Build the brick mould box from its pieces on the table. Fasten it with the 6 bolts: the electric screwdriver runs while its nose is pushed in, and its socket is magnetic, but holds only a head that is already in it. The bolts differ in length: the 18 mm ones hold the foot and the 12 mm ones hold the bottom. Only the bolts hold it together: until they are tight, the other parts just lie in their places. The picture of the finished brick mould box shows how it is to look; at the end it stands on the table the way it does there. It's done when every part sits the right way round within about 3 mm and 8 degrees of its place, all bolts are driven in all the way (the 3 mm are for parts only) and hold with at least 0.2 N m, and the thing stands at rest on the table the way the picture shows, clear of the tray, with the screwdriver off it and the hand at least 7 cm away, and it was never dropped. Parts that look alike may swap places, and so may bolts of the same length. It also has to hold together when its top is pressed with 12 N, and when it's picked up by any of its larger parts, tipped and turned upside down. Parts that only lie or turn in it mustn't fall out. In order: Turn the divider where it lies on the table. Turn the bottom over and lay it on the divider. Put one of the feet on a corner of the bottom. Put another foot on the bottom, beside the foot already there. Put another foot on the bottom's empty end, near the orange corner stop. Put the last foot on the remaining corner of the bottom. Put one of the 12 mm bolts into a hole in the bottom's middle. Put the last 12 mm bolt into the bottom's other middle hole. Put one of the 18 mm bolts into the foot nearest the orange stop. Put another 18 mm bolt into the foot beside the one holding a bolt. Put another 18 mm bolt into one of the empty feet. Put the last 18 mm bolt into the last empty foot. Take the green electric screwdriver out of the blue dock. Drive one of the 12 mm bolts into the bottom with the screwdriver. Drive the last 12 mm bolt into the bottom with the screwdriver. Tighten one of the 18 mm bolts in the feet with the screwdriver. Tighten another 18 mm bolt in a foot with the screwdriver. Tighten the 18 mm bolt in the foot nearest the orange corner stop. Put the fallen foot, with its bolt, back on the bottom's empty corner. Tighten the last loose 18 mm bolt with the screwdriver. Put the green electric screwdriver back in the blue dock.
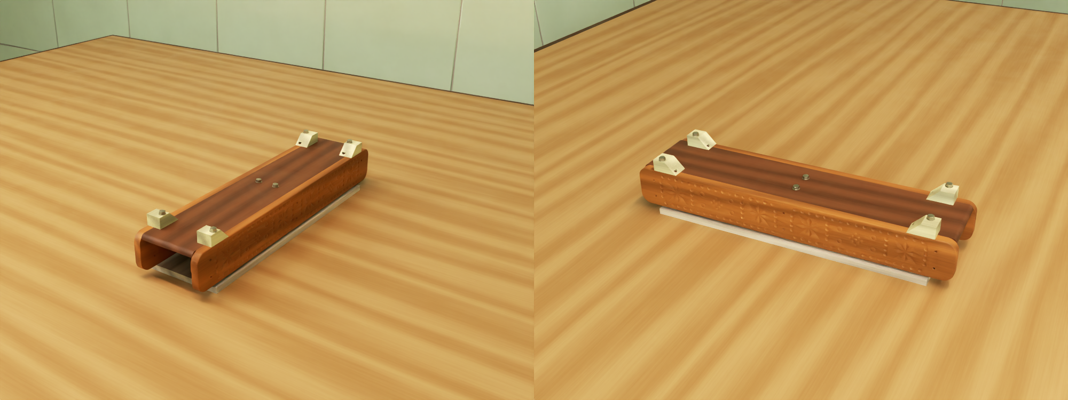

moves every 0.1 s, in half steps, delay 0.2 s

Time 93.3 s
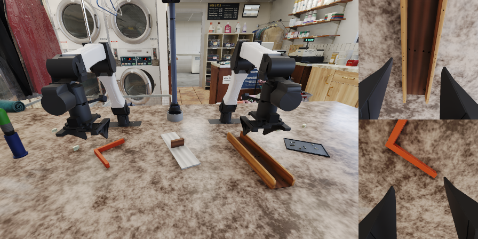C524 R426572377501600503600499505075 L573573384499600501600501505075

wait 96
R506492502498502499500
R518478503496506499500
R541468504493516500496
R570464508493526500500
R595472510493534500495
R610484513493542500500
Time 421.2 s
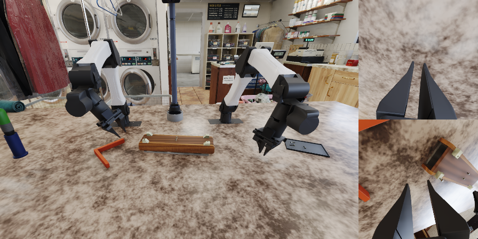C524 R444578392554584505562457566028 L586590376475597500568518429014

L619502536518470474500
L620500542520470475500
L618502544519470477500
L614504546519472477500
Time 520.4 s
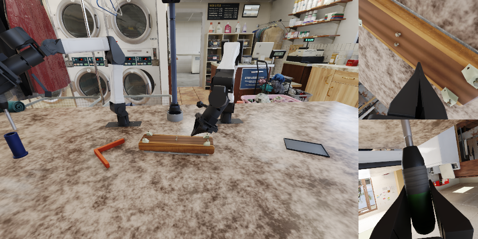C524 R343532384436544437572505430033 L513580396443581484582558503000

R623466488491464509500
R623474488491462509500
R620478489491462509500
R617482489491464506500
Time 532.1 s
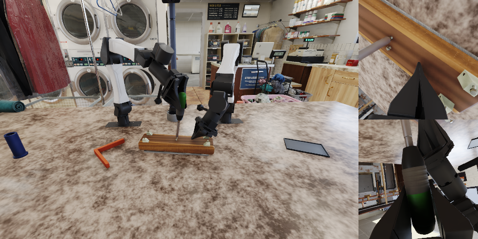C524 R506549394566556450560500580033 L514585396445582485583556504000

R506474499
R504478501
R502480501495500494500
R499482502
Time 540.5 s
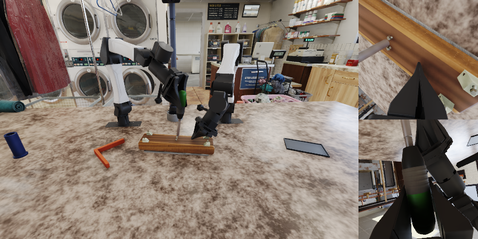C524 R507548394567554450560500580033 L514585396444582485582557504000

R514478490
R514478490494500491500
R514480490
R512476494
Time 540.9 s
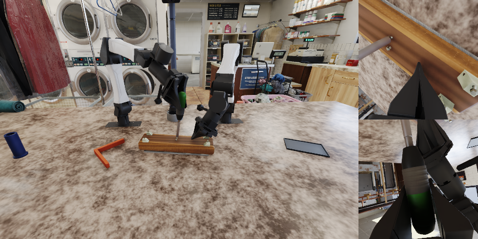C524 R506549394567555450560500580033 L514585396444582485582557504000

R506474495
R504474498
R503476500496500492500
R500480500
R499482502495500494500
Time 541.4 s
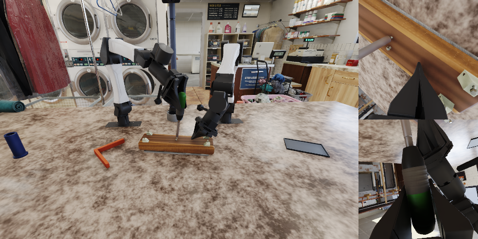C524 R506549394567555450560500580033 L514585396444582485582557504000

hold
R497484500496500495500
hold
hold
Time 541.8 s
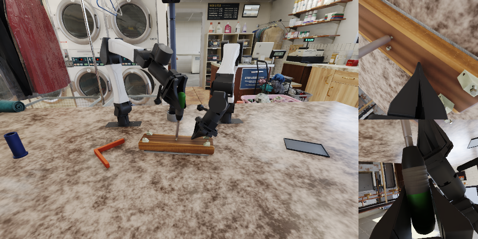C524 R506550394567555450560501580033 L514585396444582485582557504000

hold
hold
hold
hold
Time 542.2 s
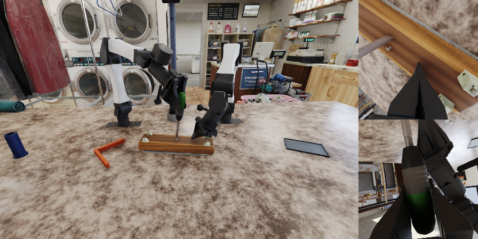C524 R506550394567555450560501580033 L514585396444582485582557504000

hold
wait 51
R492480497496502492500
R486478495492506490500
R482480497492506487500
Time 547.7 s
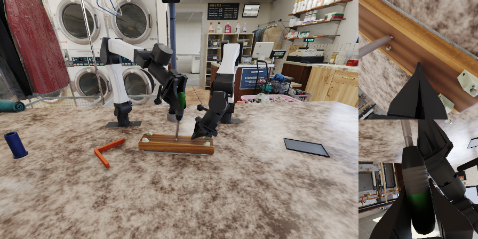C524 R505550394567555449560500580033 L514585396444582485582557504000

R480482501490504486500
R479484505488502486500
R480488508488502486500
R479490510489502488500
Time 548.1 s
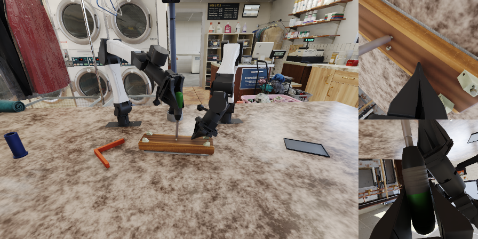C524 R503549395569548447561499579033 L514585396444582485582557504000

R480492511491502489500
R483494510
R487496508496500495500
R491496506
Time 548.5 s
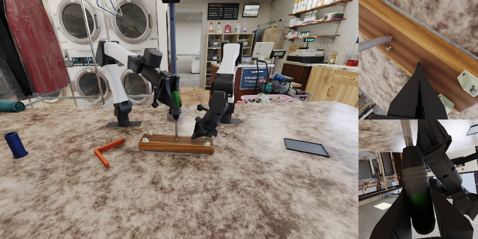C524 R501549397572541445561499579033 L514585396444582485582557504000

hold
hold
hold
hold
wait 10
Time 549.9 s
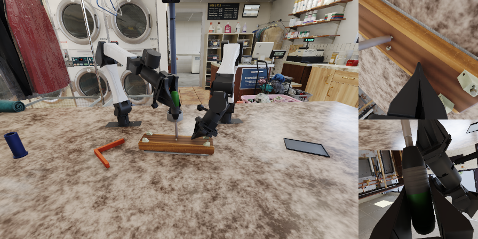C524 R501549397573540444561499579033 L514585396444582485582557504000

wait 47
R494502505502500501500
R493524507507500507500
R486548510513500516500
R477578518521502527500
R469600527528502534500
R464604526528502534500
R464602526
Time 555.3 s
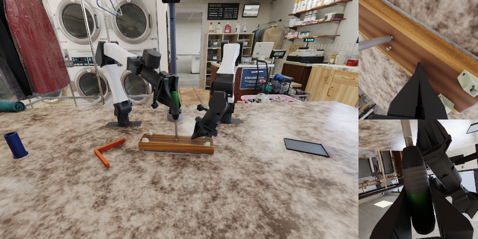C524 R501550398573541445561499579033 L514585396444582485582557504000

R464604526528500534500
hold
hold
R463602528
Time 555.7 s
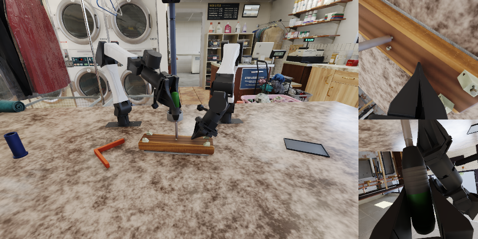C524 R501550397572542445561499579033 L514585396444582485582557504000

R463604528
R462604530
hold
hold
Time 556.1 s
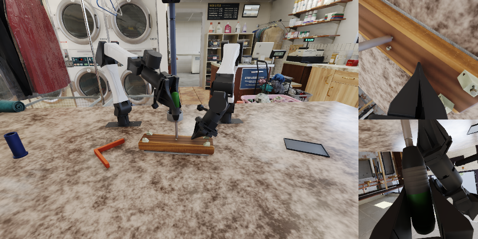C524 R501551397572542445561499579033 L514585396444582485582557504000

R462606530526500536500
R464608531
R462608530525500537500
hold
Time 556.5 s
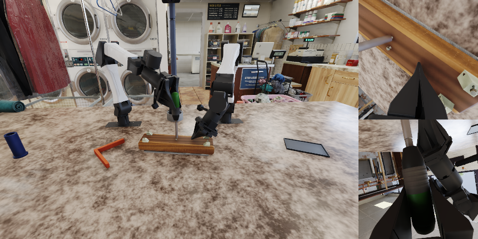C524 R501551397572542445561500579033 L514585396444582485582557504000

hold
hold
R462606530527500538500
R463606528
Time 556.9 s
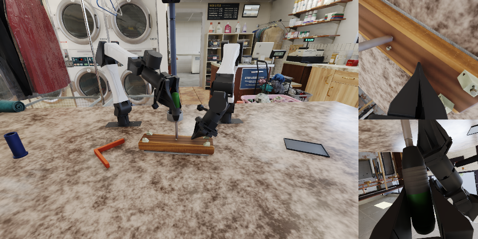C524 R501551398572542445561500579033 L514585396444582485582557504000

hold
R461606529
hold
hold
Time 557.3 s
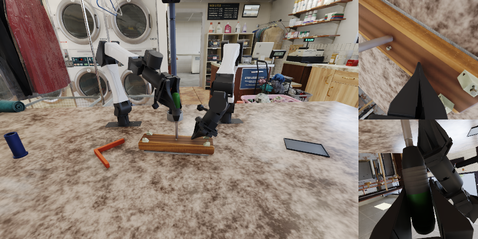C524 R502551397572543445561500580033 L514585396444582485582557504000

R462608530
hold
R461608531
R461610531
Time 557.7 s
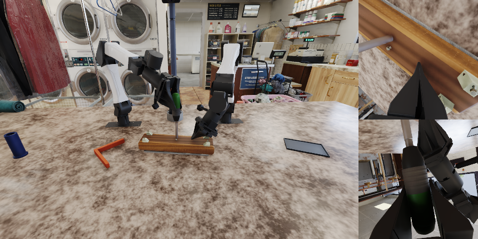C524 R502551397572543445561500579033 L514585396444582485582557504000

hold
hold
hold
hold
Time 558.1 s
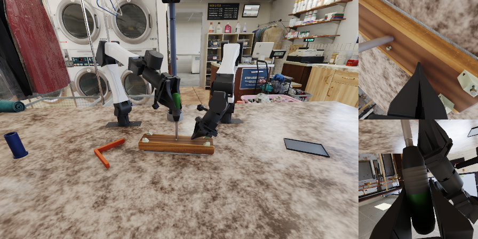C524 R502552397572543445561500579033 L514585396444582485582557504000

R461612531
hold
R459610530
R459610530525500534500
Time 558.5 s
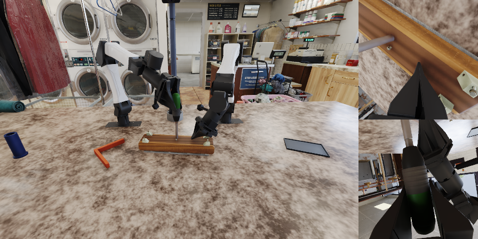C524 R502552397572544446560500580033 L514585396444581485582557504000

hold
hold
hold
hold
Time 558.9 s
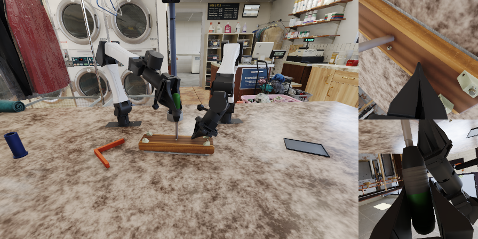C524 R502552397572543446560500580033 L514585396444581485582557504000

R459606530
R468580522521500527500
R481546513513500519500
R490516508506500509500
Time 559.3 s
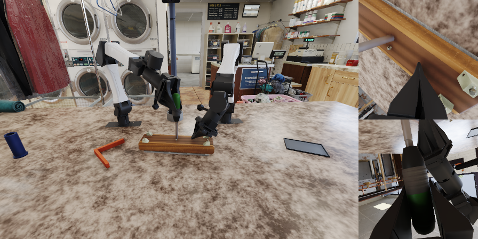C524 R502552397572543445560500580033 L514585396444581485582557504000

R496488499500500500500
R503462495493500493500
R510434490486500485500
R512416489482500480500
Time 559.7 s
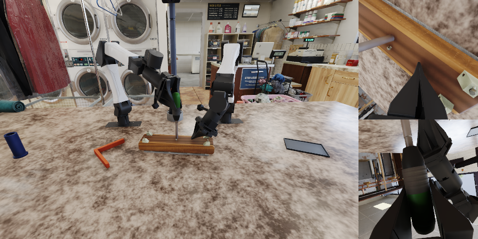C524 R502550397572543445561500579033 L514585396444581485582557504000

R515402493480498476500
R514390490478500475500
R514378490476500471500
R514376490475500470500
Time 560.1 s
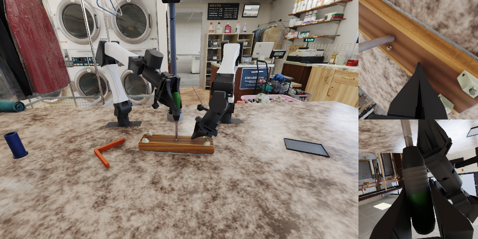C524 R502550397572542445561500579033 L514585396444581485582557504000

hold
hold
hold
hold
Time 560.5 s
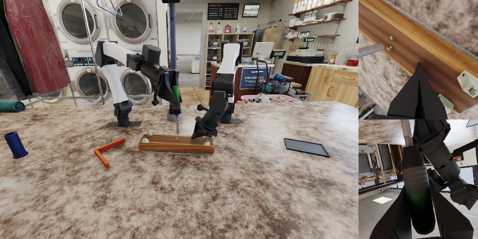C524 R502544397574537443561500579033 L514585396444581485582557504000

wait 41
R515426489
R516426484488500486500
R516428477491502491500
R525442464497502500500
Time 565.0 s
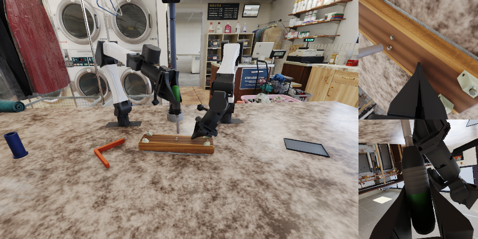C524 R502543397574536443561500579033 L514585396444581485582557504000

R534462451503502507500
R532478447506504509500
R526484452504504505500
R520486465498504499500
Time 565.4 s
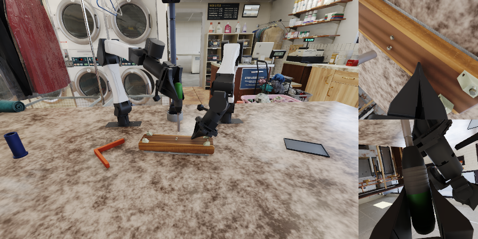C524 R504541393571544445561501579033 L514585396444581485582557504000

R517486473493502495500
R511474481490502490500
R506460485488502486500
R505456486
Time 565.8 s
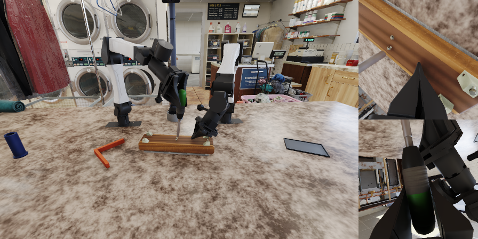C524 R506546389565554447563501578033 L514585396444581485582557504000

hold
hold
hold
hold
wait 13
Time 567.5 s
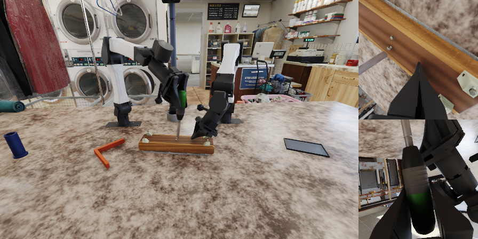C524 R506547388565554446563501577033 L514585396444581485582557504000

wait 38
R506460487
R508474486491502489500
R509478484491502491500
R510474485491502491500
R510474485492502490500
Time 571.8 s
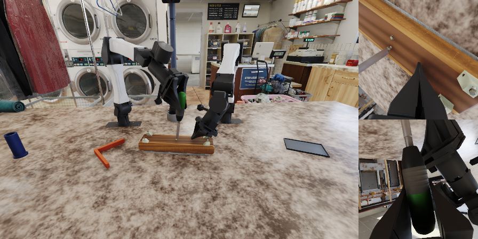C524 R506548388564555447563501577033 L514585396444581485582557504000

R510476485
R510478485
R510480485493502493500
hold
R511476484
R510474485
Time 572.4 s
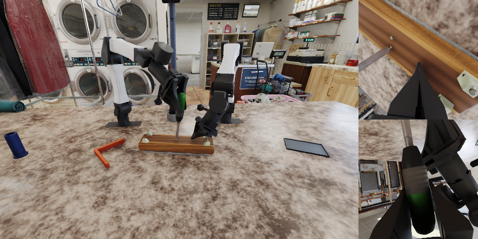C524 R506549388564555447563501577033 L514585396444581485582557504000

R509476487492502490500
R505476489
R503474492
R501472496
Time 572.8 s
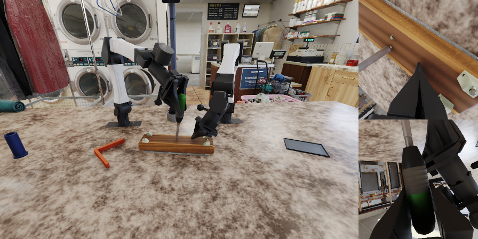C524 R506550388564556447564501577033 L514585396444581485582557504000

R498474496493502493500
R497478498495502494500
R494480498
hold
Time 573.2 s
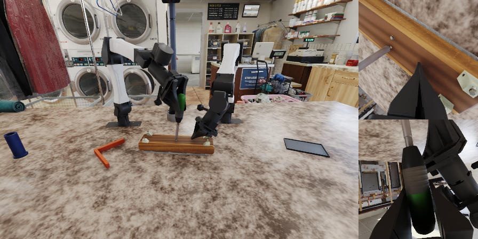C524 R505550388564556447564501577033 L514585396444581485582557504000

R496482499496502495500
hold
hold
hold
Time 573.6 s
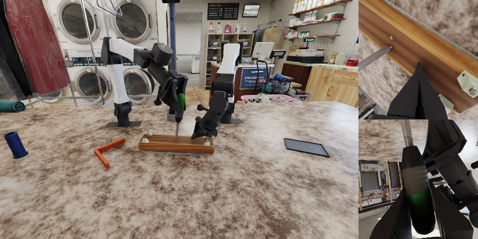C524 R505550389564555447564501577033 L514585396444581485582557504000

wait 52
R496482499
hold
hold
hold
hold
R493480500494502491500
R490478500492502487500
R486480502490502486500
R482482505490502486500
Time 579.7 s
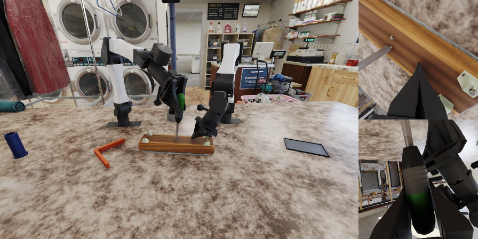C524 R504549389565554446564501577033 L514585396444581485582557504000

R480484508489502485500
R479488510490502486500
R480492511491502489500
R483494510492502490500
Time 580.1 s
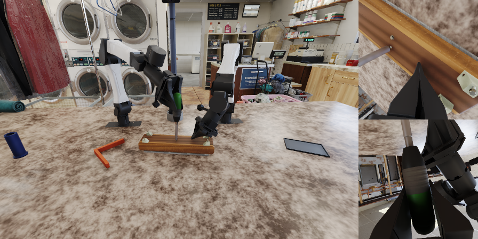C524 R502549391568546443564500577033 L514585396444581485582557504000

R485496511494502491500
R487498508
R491498506498500496500
hold
